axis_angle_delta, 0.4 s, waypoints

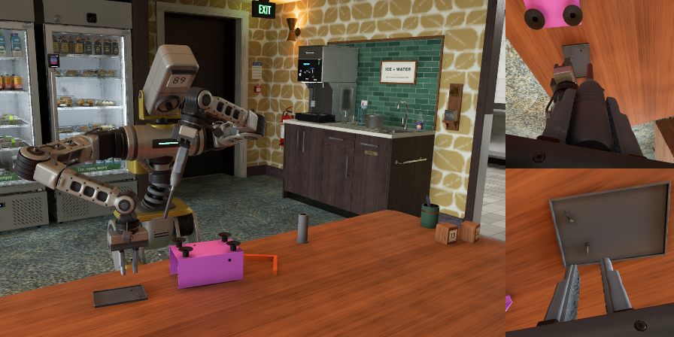R 373 -236 829, 1 0 -100, -8 -100 0, 24. L 447 -104 1141, 1 -32 -95, 89 -44 16, 32. Base. Camera 1692 -629 1411, -83 52 -20, 53 85 2

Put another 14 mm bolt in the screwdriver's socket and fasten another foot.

right position: 0.0 0.2 -2.6; rotation: -0.12 0.99 0.00 0.5; gripper: 1.0
left position: 0.0 0.0 0.1; gripper: 2.2
